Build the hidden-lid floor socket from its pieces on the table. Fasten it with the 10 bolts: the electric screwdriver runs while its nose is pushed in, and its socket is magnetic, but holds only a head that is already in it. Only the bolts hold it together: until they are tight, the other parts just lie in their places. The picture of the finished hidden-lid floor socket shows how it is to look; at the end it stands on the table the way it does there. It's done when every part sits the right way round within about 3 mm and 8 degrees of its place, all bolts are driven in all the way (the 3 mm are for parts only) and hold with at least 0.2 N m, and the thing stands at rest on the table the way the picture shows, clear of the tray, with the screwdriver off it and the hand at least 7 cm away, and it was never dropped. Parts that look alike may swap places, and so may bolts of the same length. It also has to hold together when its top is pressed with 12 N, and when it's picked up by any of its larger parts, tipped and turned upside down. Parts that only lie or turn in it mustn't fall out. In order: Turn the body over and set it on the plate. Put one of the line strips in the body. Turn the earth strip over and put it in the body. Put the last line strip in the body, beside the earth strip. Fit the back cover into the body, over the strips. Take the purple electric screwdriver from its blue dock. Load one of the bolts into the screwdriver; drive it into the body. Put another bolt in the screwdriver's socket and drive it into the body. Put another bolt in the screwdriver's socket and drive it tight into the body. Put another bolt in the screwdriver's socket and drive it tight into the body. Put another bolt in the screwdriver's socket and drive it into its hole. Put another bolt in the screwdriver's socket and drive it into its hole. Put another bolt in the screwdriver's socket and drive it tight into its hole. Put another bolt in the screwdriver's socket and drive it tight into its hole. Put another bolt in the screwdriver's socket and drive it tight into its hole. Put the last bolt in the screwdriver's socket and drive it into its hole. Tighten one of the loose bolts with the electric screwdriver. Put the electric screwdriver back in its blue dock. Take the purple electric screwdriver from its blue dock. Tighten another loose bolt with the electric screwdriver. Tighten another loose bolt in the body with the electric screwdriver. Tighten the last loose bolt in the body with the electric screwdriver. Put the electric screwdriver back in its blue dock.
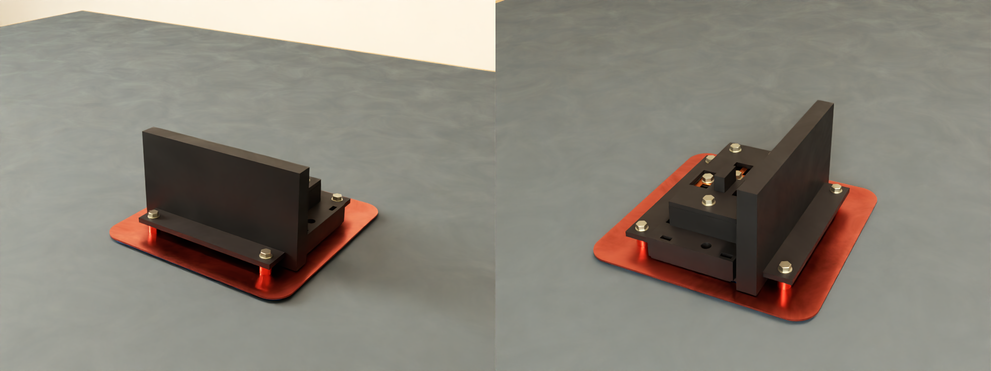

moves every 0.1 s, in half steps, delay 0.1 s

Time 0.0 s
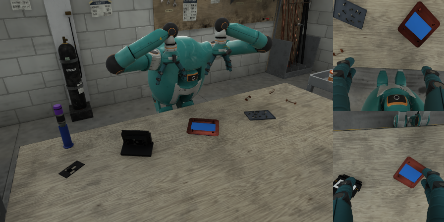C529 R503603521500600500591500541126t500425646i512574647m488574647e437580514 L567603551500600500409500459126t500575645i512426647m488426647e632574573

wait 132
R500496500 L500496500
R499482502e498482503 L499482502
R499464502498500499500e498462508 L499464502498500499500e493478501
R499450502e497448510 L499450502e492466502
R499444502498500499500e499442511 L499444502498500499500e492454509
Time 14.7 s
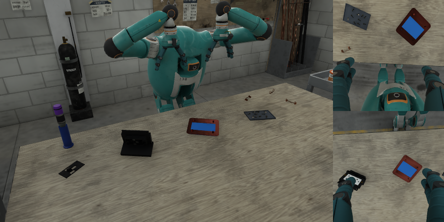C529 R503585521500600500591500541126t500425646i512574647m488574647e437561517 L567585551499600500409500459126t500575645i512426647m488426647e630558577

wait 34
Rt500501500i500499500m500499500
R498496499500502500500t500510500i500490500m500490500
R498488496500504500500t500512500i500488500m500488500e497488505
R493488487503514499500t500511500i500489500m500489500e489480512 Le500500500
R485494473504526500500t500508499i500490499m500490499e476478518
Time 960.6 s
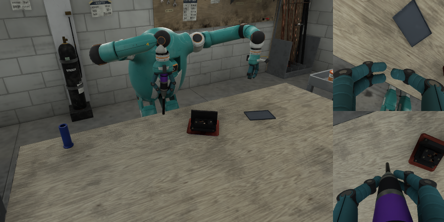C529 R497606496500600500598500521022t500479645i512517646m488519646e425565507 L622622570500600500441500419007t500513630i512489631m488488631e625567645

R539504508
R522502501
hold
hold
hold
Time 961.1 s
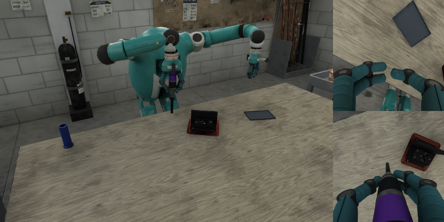C529 R503607497500600500598500521022t500479645i512517646m488519646e431566506 L621623570499600500441500419007t500513630i512489631m488488631e625567645

hold
Rt500530485
hold
Ri500478490
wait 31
R506500501m500475489
R516502504
R535508508
R554514514501500498500
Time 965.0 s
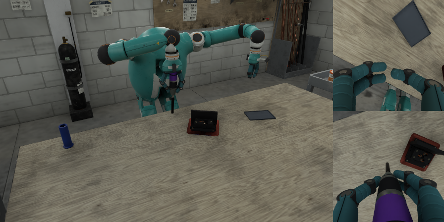C529 R504607498500600500598500521022t500479645i512517645m488519646e432566506 L621622570500600500441500419007t500513630i512489631m488488631e625567645

R573522521e560506499
R587528524499500497500
R587530524500500496500
R577532523
R556528518
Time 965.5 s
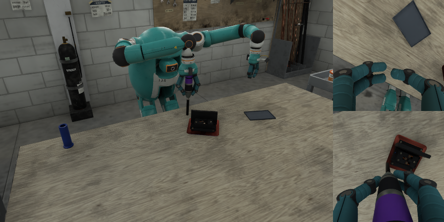C529 R525614503502600501598498521022t500479645i512517645m488519646e450569507 L621623570499600500441500419007t500513630i512489631m488488631e625567645

R534524512499500497500
R518518505
R506508501
hold
hold
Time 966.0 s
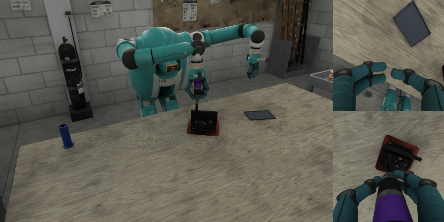C529 R534620506503600501598497521022t500479645i512517645m488519646e458573508 L621623570500600500441500419007t500513630i512489631m488488631e625567645

hold
hold
hold
hold
Rm500475488
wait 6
R500500500
hold
R500502500
R503506499t500530486
R501510498
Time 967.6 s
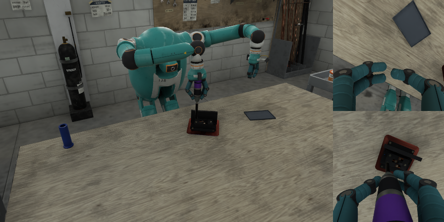C529 R534621506503600501598497521022t500479645i512517645m488519646e458573508 L621623570499600500441500419007t500513630i512489631m488488631e625567645

R501510498
R500510500
R500508500
R499508502
R497506501
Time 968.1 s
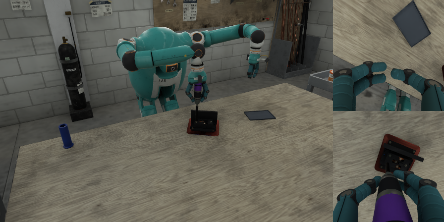C529 R534624506503600501598497521022t500479645i512517645m488519646e458575508 L621623570499600500441500419007t500513630i512489631m488488631e625567645

R498506499
R500498500
hold
R500498500
hold
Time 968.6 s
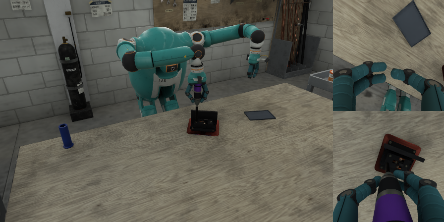C529 R534625506503600501598497521022t500479645i512517645m488519646e458575508 L621623570499600500441500419007t500513630i512489631m488488631e625567645

hold
hold
hold
R498502499
R498506499
R498512499
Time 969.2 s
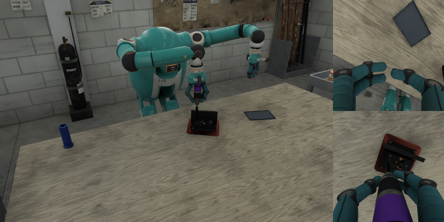C529 R534625506504600501598496521022t500479645i512517645m488519646e457575508 L621622570499600500441500419007t500513630i512489631m488488631e625567645

R500512500
R500510500
hold
hold
hold
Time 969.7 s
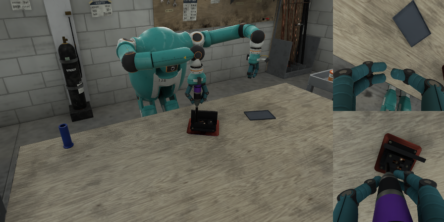C529 R534626506504600501598496521022t500479645i512517645m488519646e457576508 L621623570499600500441500419007t500513630i512489631m488488631e625567645

hold
R500506500e502522501
R500510500
hold
R500510500
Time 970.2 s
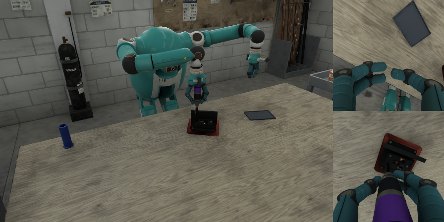C529 R534627506504600501598496521022t500479645i512517645m488519646e458579508 L621622570499600500441500419007t500513630i512489631m488488631e625567645

hold
R500510500
R500510500
R500510500
R500512500
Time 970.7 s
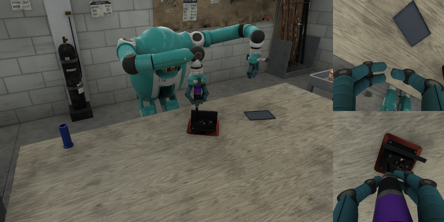C529 R534627506504600501598496521022t500479645i512517645m488519646e458579508 L621623570499600500441500419007t500513630i512489631m488488631e625567645

hold
hold
hold
R500512500
hold
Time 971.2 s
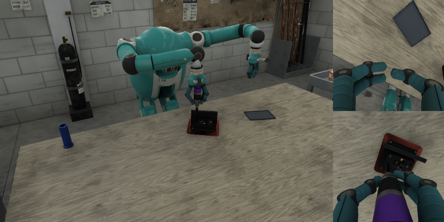C529 R534627506504600501598496521022t500479645i512517645m488519646e458579508 L621623570499600500441500419007t500513630i512489631m488488631e625567645

hold
hold
hold
R498512499
hold
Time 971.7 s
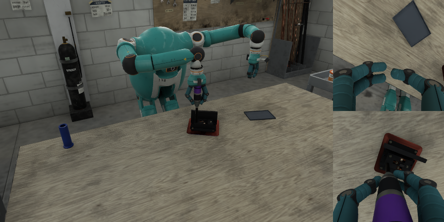C529 R534628506504600501598496521022t500479645i512517645m488519646e458579508 L621622570499600500441500419007t500513630i512489631m488488631e625567645

R499512497502500501500m500474488
hold
R500512500
R500508500
R499500502
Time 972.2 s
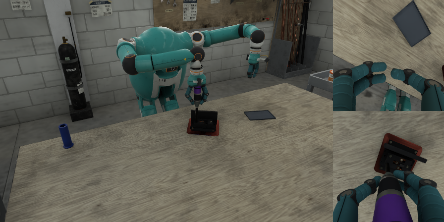C529 R534628506503600501598496521022t500479645i512517645m488519646e458579508 L621622570500600500441500419007t500513630i512489631m488488631e625567645

R498490499
R491484492
R485484482
R478492474t500529486i500477490m500473487
R478508474
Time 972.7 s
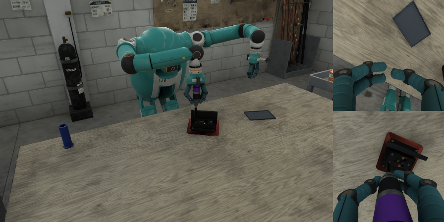C529 R531625503503600501598496521022t500480645i512518646m488519646e456578507 L621622570499600500441500419007t500513630i512489631m488488631e625567645

R486518480
R493516487
R498510495
hold
R500500500
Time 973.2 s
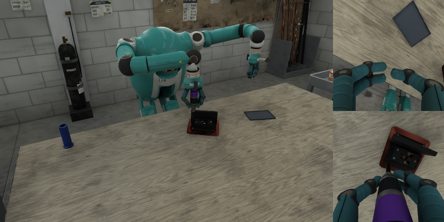C529 R529629499503600501598497521022t500480645i512518646m488519646e453580507 L621622570500600500441500419007t500513630i512489631m488488631e625567645

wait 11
R500500500
R500502500
R500504500498500499500
R500506500
R500508500
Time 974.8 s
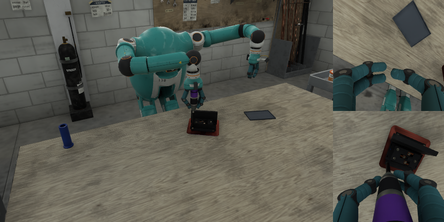C529 R529630499503600501598496521022t500480645i512518646m488519646e453580507 L621623570499600500441500419007t500513630i512489631m488488631e625567645

R499508502
R499506502
R500504500
R500498500
hold
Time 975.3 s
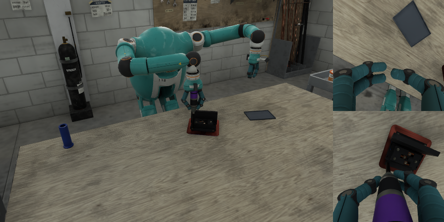C529 R529631499503600501598496521022t500480645i512517646m488519646e453581507 L621622570500600500441500419007t500513630i512489631m488488631e625567645

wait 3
Ri500478491
hold
R500504500
R500510500
R500512500
R500512500
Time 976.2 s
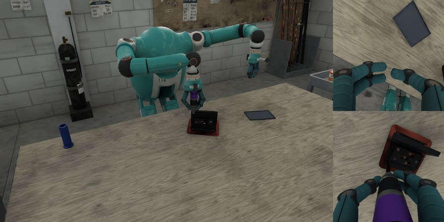C529 R529632499504600500598496521022t500480645i512517646m488519646e453582507 L621622570500600500441500419007t500513630i512489631m488488631e625567645

hold
hold
R499508502
hold
Re502522501
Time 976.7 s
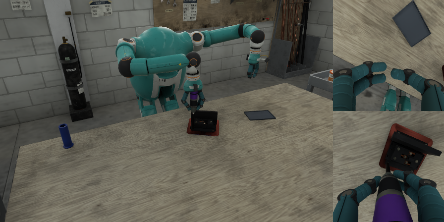C529 R529632499503600500598497521021t500479645i512517646m488519646e453582507 L621623570499600500441500419007t500513630i512489631m488488631e625567645

R501510503
R502512501
hold
R499512502
R499512502
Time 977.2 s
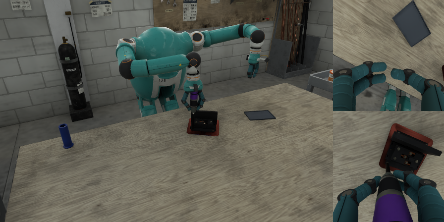C529 R529632499503600500598497521021t500479645i512517646m488519646e453584507 L621622570500600500441500419007t500513630i512489631m488488631e625567645

hold
hold
R502514501
hold
hold
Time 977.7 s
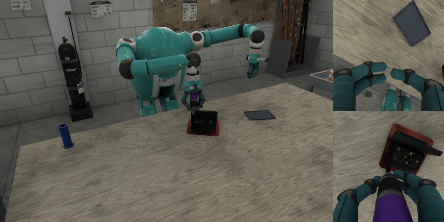C529 R529632499503600500598497521021t500479645i512517646m488519646e453584507 L621622570500600500441500419007t500513630i512489631m488488631e625567645

hold
hold
hold
hold
hold
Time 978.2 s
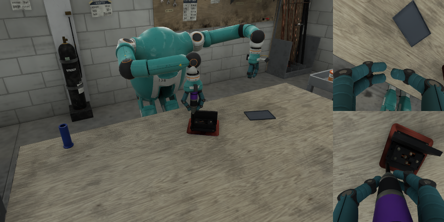C529 R529632499503600500598497521021t500479645i512517646m488519646e453584507 L621622570500600500441500419007t500513630i512489631m488488631e625567645

hold
hold
hold
hold
hold
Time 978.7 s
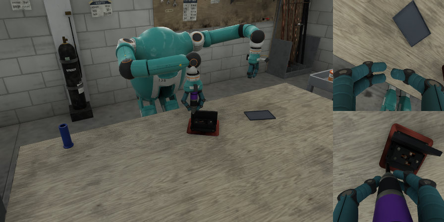C529 R529632499503600500598497521021t500479645i512517646m488519646e453584507 L621622570500600500441500419007t500513630i512489631m488488631e625567645

hold
hold
hold
hold
hold
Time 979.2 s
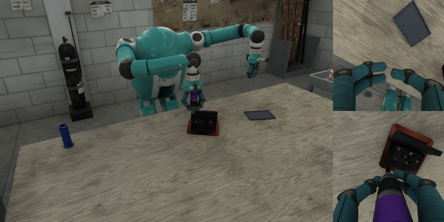C529 R529632499503600500598497521021t500479645i512517646m488519646e453584507 L621622570500600500441500419007t500513630i512489631m488488631e625567645

hold
hold
hold
hold
hold
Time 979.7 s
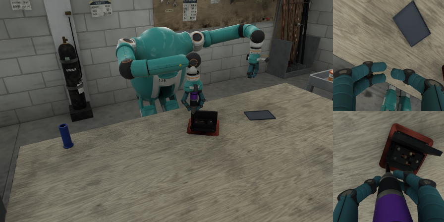C529 R529632499503600500598497521021t500479645i512517646m488519646e453584507 L621622570500600500441500419007t500513630i512489631m488488631e625567645

hold
hold
hold
hold
hold
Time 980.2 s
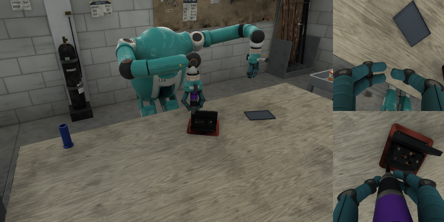C529 R529632499503600500598497521021t500479645i512517646m488519646e453584507 L621622570500600500441500419007t500513630i512489631m488488631e625567645

hold
hold
hold
hold
hold
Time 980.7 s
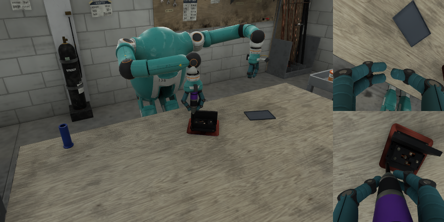C529 R529632499503600500598497521021t500479645i512517646m488519646e453584507 L621622570500600500441500419007t500513630i512489631m488488631e625567645

Ri500479491
hold
hold
hold
hold
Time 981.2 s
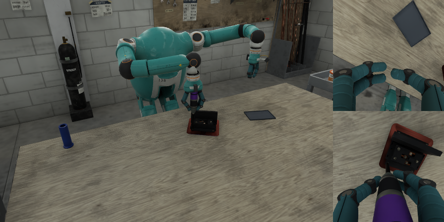C529 R529632499503600500598497521021t500479645i512517646m488519646e453584507 L621622570500600500441500419007t500513630i512489631m488488631e625567645

hold
hold
hold
hold
hold
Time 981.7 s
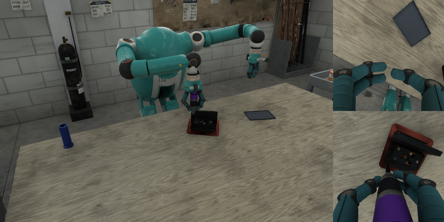C529 R529632499503600500598497521021t500479645i512517646m488519646e453584507 L621622570500600500441500419007t500513630i512489631m488488631e625567645

hold
hold
hold
hold
hold
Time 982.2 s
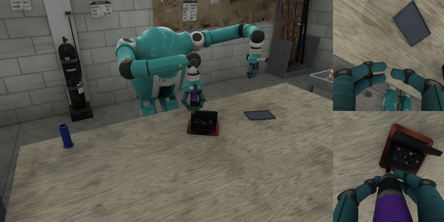C529 R529632499503600500598497521021t500479645i512517646m488519646e453584507 L621622570500600500441500419007t500513630i512489631m488488631e625567645

hold
hold
hold
hold
R499514502
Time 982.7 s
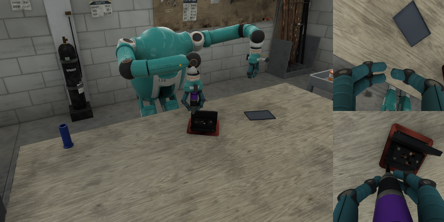C529 R529632499503600500598497521021t500479645i512517646m488519646e453584507 L621622570500600500441500419007t500513630i512489631m488488631e625567645

hold
hold
hold
hold
hold
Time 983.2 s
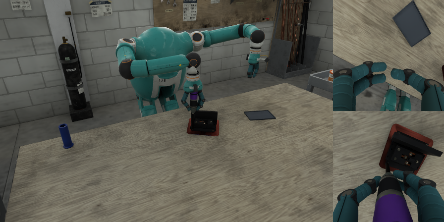C529 R529632499503600500598497521021t500479645i512517646m488519646e453584507 L621622570500600500441500419007t500513630i512489631m488488631e625567645

hold
hold
hold
hold
R501512498
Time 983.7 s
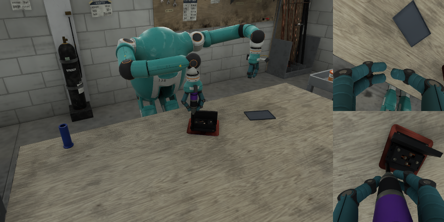C529 R529633499503600501598497521021t500479645i512517646m488519646e453585507 L621622570500600500441500419007t500513630i512489631m488488631e625567645

hold
R501512498
hold
R498512499
hold
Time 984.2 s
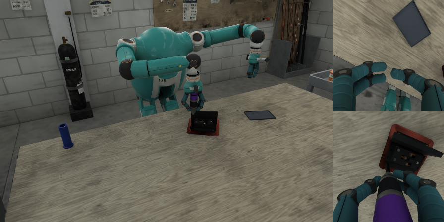C529 R529633499503600501598497521021t500479645i512517646m488519646e453585507 L621622570500600500441500419007t500513630i512489631m488488631e625567645

R501512498
R501512498
hold
hold
R499514497
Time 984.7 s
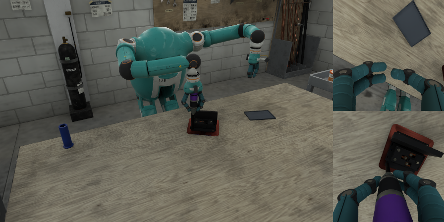C529 R529634499503600501598497521021t500479645i512517646m488519646e453585507 L621622570500600500441500419007t500513630i512489631m488488631e625567645

hold
hold
hold
hold
hold
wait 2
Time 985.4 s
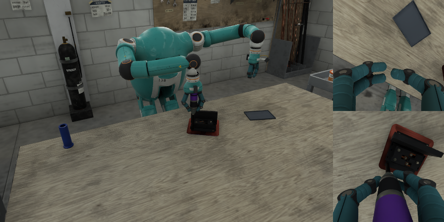C529 R529634499503600501598496521021t500479645i512517646m488519646e453585507 L621622570500600500441500419007t500513630i512489631m488488631e625567645

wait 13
R500508500
R500498500
R503480502
R509460508
R520434514t500530485
R528422520
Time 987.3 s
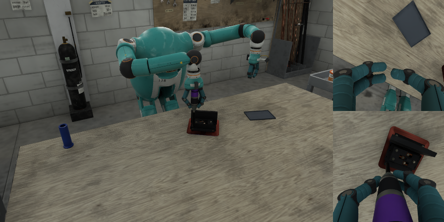C529 R530627500503600501598496521021t500479645i512517646m488519646e454583507 L621622570500600500441500419007t500513630i512489631m488488631e625567645

R537424528
R545438530e548454516
R555456536e553448521
R566476542
R572494548
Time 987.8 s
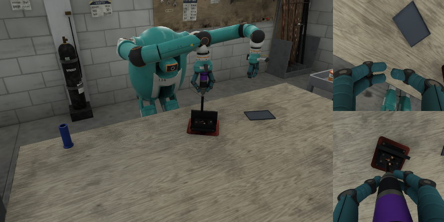C529 R544611510503600501598497521021t500479645i512517646m488519646e470570512 L621622570499600500441500419007t500513630i512489631m488488631e625567645

R575504550e570492535
R565518544
R545536530
R525552517
R510564506
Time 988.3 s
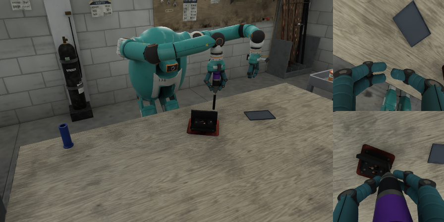C529 R559617520503600501598497521021t500479645i512517646m488519646e483570519 L621622570500600500441500419007t500513630i512489631m488488631e625567645

R502558501
R501542503
R501524503
R499512502
R500502500
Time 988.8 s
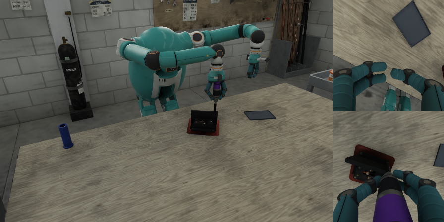C529 R560629520504600501598496521021t500479645i512517646m488519646e483578519 L621622570500600500441500419007t500513630i512489631m488488631e625567645

hold
hold
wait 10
R500500500
R499502502
R499506502502500501500
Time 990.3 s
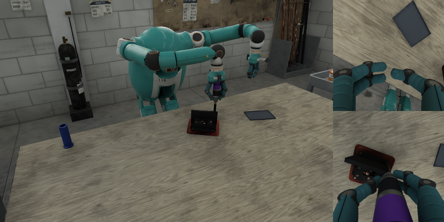C529 R560629520504600501598496521021t500479645i512517646m488519646e483578519 L621623570499600500441500419007t500513630i512489631m488488631e625567645

R500506500
R500506500
R498506499
R497506501
R497504501
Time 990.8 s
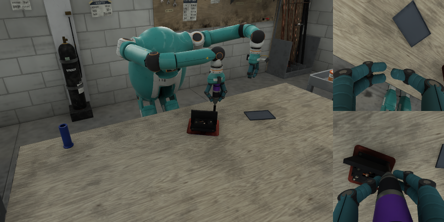C529 R559631520503600501598497521021t500479645i512517646m488519646e483580519 L621622570499600500441500419007t500513630i512489631m488488631e625567645

R500498500
hold
hold
hold
hold
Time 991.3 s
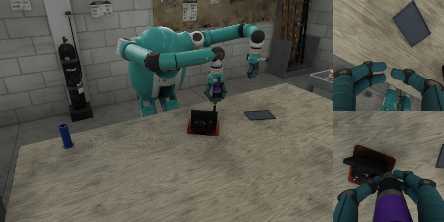C529 R559632520503600501598497521021t500479645i512517646m488519646e483580519 L621623570499600500441500419007t500513630i512489631m488488631e625567645

hold
hold
R498504499
R498510499
R500512500
